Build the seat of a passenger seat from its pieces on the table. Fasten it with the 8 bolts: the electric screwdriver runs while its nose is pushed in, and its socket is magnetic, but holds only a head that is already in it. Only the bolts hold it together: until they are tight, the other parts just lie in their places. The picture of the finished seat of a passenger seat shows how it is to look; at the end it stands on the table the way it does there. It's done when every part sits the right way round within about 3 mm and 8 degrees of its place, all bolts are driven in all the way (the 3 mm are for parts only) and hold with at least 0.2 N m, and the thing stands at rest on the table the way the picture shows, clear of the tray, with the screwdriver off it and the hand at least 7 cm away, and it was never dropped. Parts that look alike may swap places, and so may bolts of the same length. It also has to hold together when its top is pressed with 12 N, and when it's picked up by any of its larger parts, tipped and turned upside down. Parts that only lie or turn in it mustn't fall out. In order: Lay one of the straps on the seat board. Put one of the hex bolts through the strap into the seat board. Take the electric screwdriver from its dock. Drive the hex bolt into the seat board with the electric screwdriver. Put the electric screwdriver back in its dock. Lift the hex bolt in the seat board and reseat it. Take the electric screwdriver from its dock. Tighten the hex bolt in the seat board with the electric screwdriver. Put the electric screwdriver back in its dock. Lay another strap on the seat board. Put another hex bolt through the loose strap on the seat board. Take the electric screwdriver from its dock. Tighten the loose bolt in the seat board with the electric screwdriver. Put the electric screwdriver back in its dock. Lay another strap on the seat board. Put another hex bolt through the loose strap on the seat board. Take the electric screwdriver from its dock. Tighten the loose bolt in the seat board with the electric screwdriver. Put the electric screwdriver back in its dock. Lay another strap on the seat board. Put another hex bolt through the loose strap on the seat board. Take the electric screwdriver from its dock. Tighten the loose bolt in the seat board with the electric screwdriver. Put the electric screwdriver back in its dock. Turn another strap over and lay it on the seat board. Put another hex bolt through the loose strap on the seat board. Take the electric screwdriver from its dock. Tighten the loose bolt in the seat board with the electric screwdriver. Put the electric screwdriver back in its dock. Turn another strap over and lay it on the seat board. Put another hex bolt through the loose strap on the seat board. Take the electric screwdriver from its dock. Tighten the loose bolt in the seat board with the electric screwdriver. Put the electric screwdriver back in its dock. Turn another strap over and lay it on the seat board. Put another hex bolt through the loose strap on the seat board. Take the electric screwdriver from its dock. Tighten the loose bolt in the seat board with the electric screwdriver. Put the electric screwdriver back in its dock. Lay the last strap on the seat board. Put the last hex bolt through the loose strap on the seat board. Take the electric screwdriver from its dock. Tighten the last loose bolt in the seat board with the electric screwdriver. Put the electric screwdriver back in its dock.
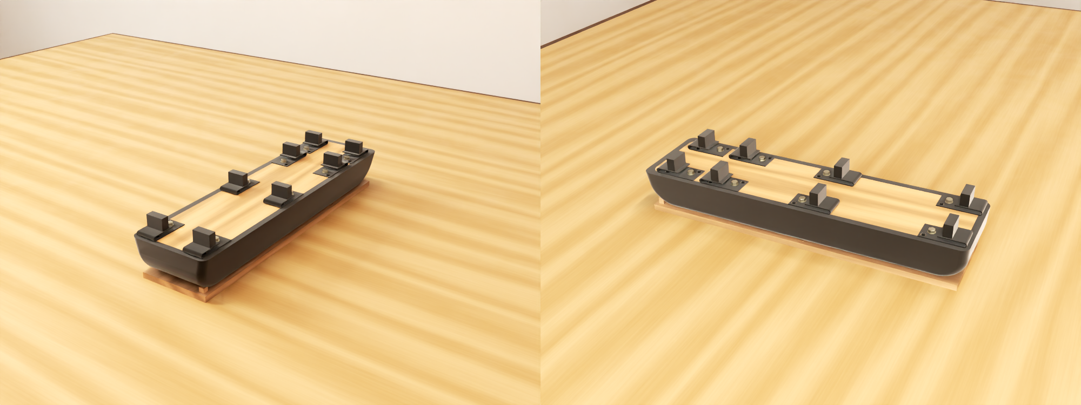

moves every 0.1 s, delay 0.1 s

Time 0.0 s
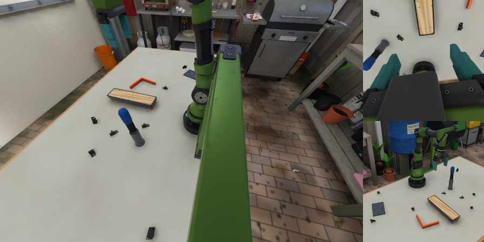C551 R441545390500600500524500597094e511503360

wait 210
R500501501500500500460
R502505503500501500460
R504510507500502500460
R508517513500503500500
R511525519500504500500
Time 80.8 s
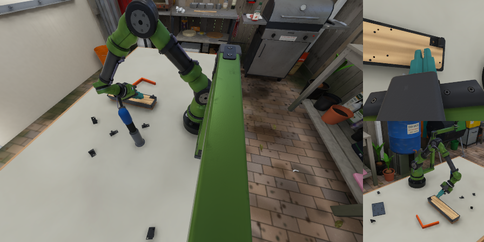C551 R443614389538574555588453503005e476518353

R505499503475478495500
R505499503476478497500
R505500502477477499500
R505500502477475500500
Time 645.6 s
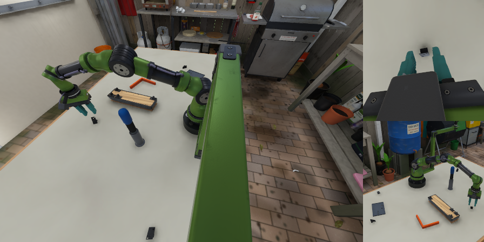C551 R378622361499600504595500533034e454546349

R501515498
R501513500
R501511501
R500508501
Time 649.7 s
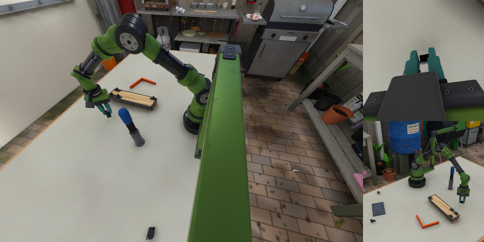C551 R404623366498600502591501541020e470523350

R518507505
R510509502
R506511501
R503511500
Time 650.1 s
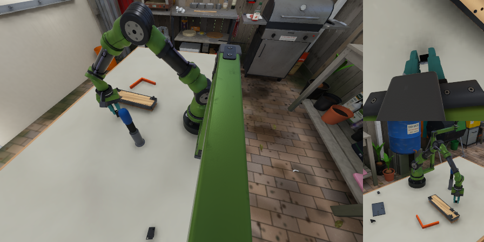C551 R411625368498600502590501543020e472521351

R501510500
R500507500
R500504500
hold
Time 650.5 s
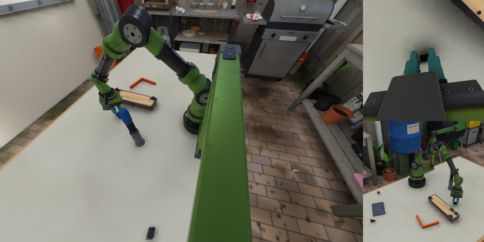C551 R411630368498600502590501543020e470523351

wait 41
R501500500
R501500500500499500515
hold
hold
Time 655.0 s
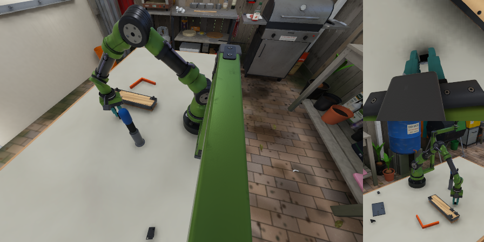C551 R412630368498600502590501543020e470523351

hold
hold
hold
R500499500
R500496500
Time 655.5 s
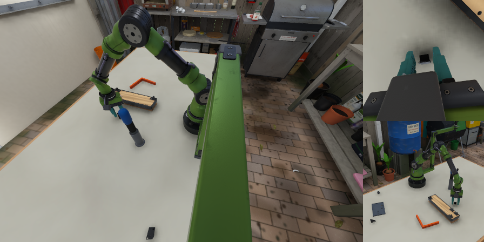C551 R412630368498600502590501543035e470523351

R500491501499500500500
R499485502497500499500
R497480505494500497500
R495482509487500493500
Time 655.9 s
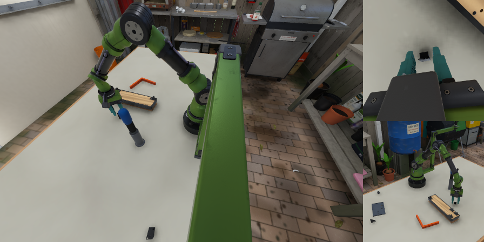C551 R411625369499600498590501543035e472521354

R493487511480500489500
R492491514476499487500
R492493515475499488500
R494497513479500490500
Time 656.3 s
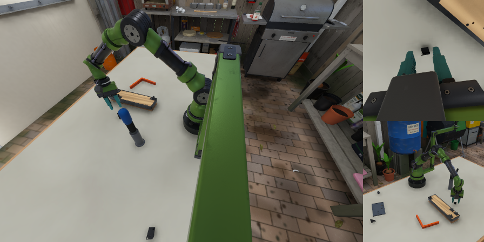C551 R409619373513596474590500544035e466528365

R495502509485500492500
R496506504491500495500
R498509502
R499507500
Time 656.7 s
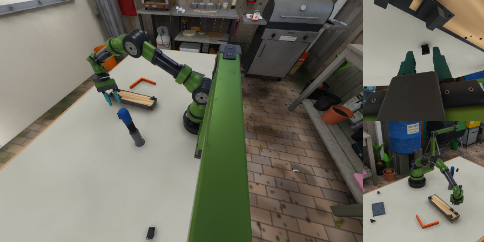C551 R406620378524584452590500544035e459542377

R500503500500500500500
R500500500
hold
hold
hold
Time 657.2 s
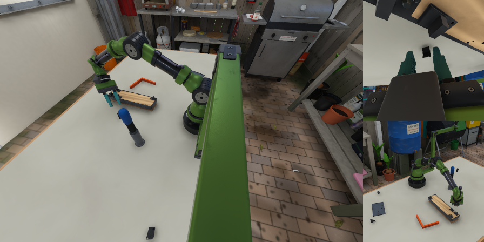C551 R406621378524584451590500544035e458544377

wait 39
R501500499499500500500
R502501496497500499500
R504502492494499497500
R507504487490499495500
R509506483487499494500
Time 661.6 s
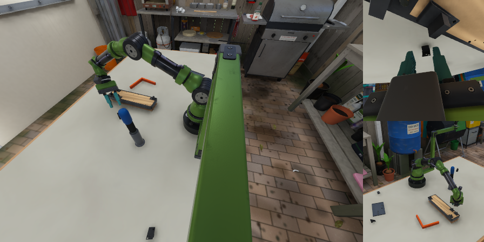C551 R408622375527580446589500545035e458546379

R509508482488499494500
R508510484491499495500
R507511487494500497500
R506510490
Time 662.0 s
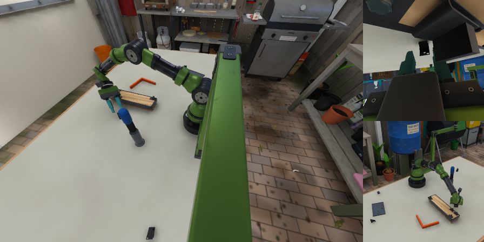C551 R411625369533569436589500546035e456550380

R505509493
R503506496
hold
R500501500
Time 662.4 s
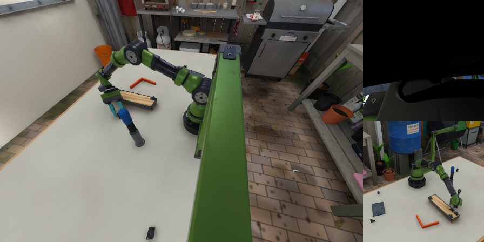C551 R413629365534567434589500545035e456551379

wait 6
R500500500500500500466
hold
hold
hold
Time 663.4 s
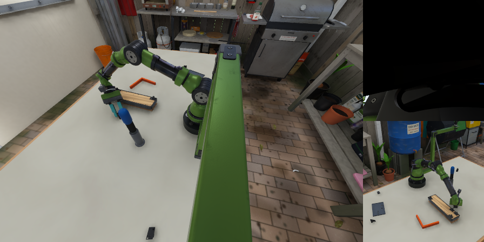C551 R413629365533567434589500545021e456551379

hold
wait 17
R500498500
R500494500
R499490500501500500500
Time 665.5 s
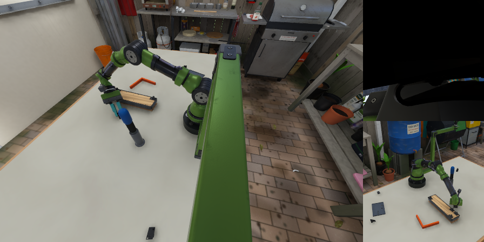C551 R413629365533567434589500545020e456550379

R498486498505500500500
R496485496511501501500
R494489493519501504500
R492494492526502505500
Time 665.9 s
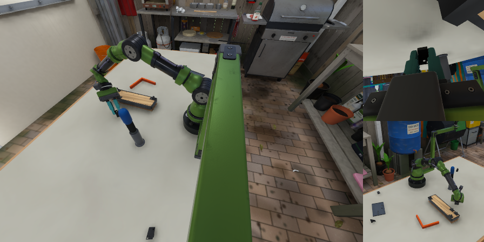C551 R412623364532575442590496544020e457545376

R490496490531503506500
R490498490533504508500
R490499489533504509500
R490500489533505509500
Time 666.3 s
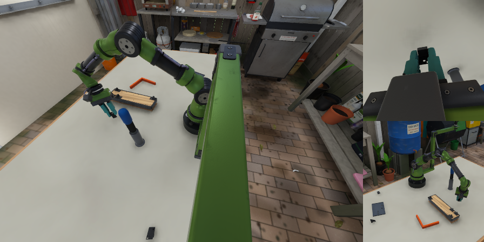C551 R408622360521596481592487536020e462532357

R489501489533505509500
R489502489532504510500
R490502489532504511500
R490502489532504512500
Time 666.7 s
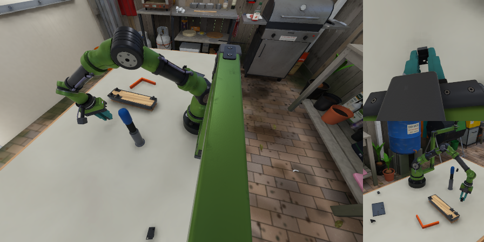C551 R403622355508596528596486522020e466530335

R489503489531504512500
R489504490528503512500
R492506492523502511500e502529471
R494509494517502508500e498522485
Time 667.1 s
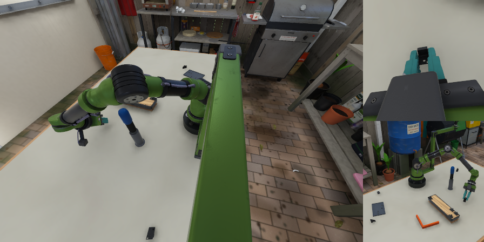C551 R398623350495575566599495513020e469542313

R496511496511501505500
R498512497506500503500e496513496
R499510499
R500508500
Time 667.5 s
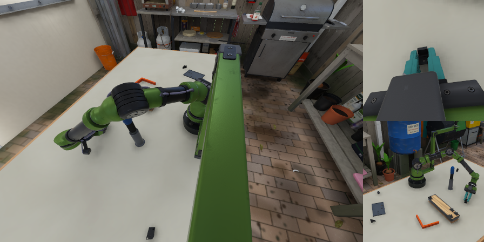C551 R397628349491563577599500512020e468551309

R500505500
hold
R500500500
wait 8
R500500500500501500500
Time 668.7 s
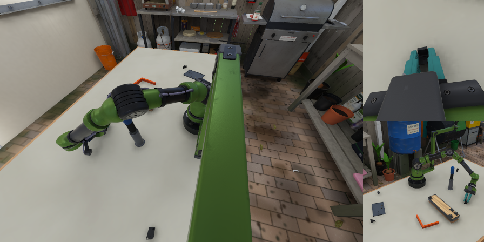C551 R397630349491564577599500512020e468552309

hold
hold
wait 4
R500500500500500500515
hold
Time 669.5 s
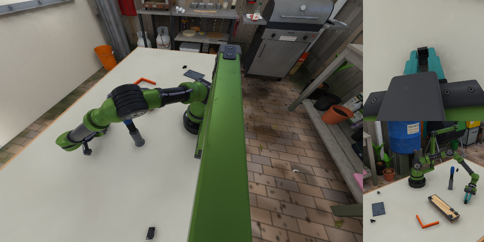C551 R397630349491564577599500511020e467552309

hold
hold
R500499499
R500496496
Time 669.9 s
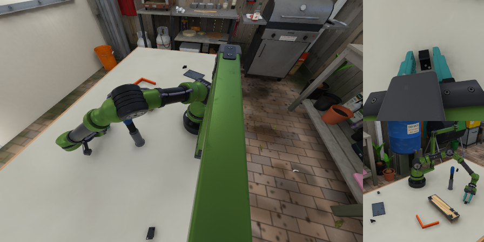C551 R397630348491564577599500511035e467552309

R500490493499500500500
R500484491495500499500
R500481493488500498500
R500482501480500497500
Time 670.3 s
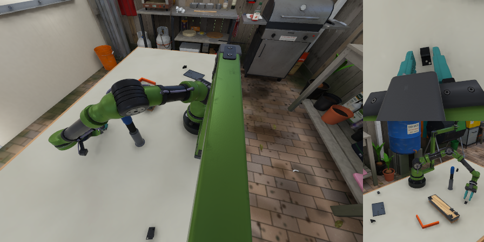C551 R397625345492568573599500511035e469549309

R500484507473500497500
R499486511469500496500
R498486512468500496500
R498487512470500497500
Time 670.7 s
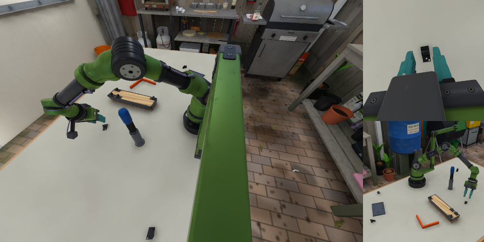C551 R396618349496592540599500511035e469533326

R499489510473499497500
R499495508479499498500
R499500505485500499500
R501506502
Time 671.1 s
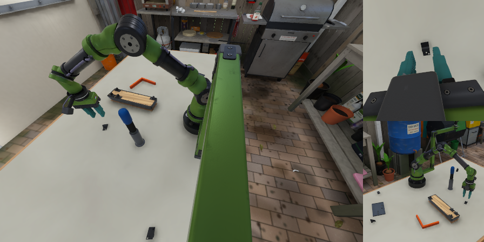C551 R396614353499600505599501512035e468526345

R501507501498500499500
hold
R500501501
hold
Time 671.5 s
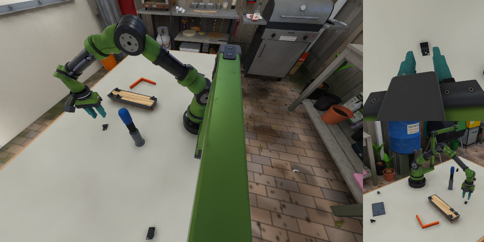C551 R396616353500600500599500512035e467527347

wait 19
R500501500
R500503499
R500506497
R500512493
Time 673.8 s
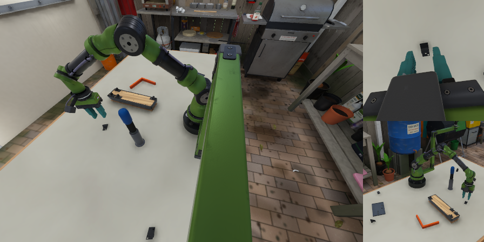C551 R396617353500600501599500512035e467527347

R501519491
R501520492500501499500
R501518494
R500515497501500500500
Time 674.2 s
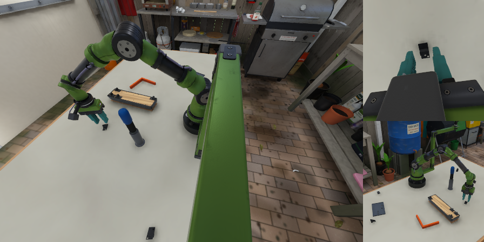C551 R396625350501600501599499511035e465530346

R502514500
R501511501
R501509500
hold
